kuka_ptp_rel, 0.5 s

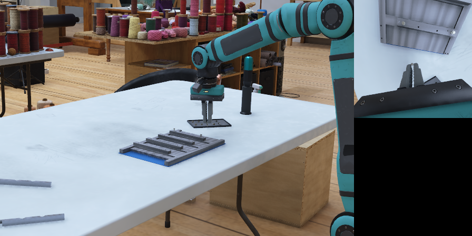R joints 15 7 106 -4 66 56, 682 -181 62, -2 -6 -100, 94 34 -4, 6. Base. Camera -322 1526 572, 54 -81 -25, -83 -56 2

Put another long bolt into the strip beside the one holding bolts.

PTP_REL {A1 0.22, A2 -1.98, A3 4.97, A4 25.94, A5 4.06, A6 4.27}
GRIP(0.2)
